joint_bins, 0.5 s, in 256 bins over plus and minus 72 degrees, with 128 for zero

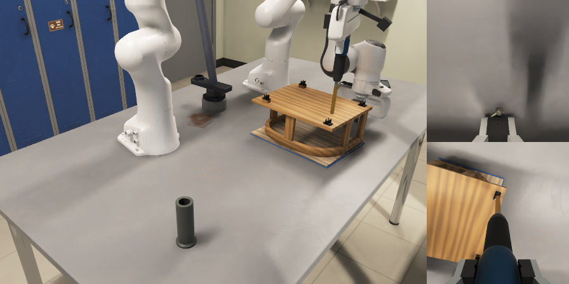R joints 16 -3 12 117 0 65 17, 539 -106 363, 1 0 -100, 18 -98 0, 34. L joints 8 26 7 143 10 11 -93, 500 240 17, -1 -9 -100, 99 -12 0, 0. Camera 939 -1093 620, -58 67 -47, 76 65 0

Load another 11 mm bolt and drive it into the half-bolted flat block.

128 128 128 128 128 128 128 1 128 128 128 128 128 128 128 1
